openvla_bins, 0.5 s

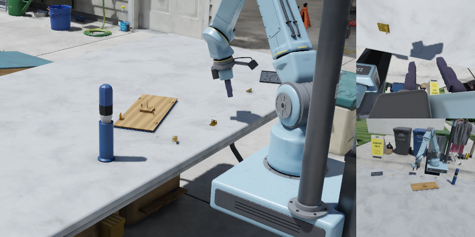R 167 -83 1816, 22 91 35, 7 -38 92, 40. Base. Camera 680, 4 -93 -37

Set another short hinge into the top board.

97 143 88 138 62 60 35 128 128 128
